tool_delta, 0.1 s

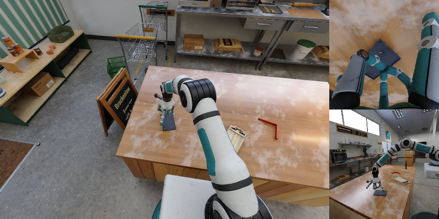R 17 843 637, 0 100 0, 100 0 -4, 5, tips 0 -10 126, 109 -36 133, 7 9 128, -7 8 128, -109 -36 132. Base. Camera 900, 0 78 62, 100 0 0

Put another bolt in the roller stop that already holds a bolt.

R499498502500500463495t500500501i500500500m499499500r501500500l500501500 B500500500
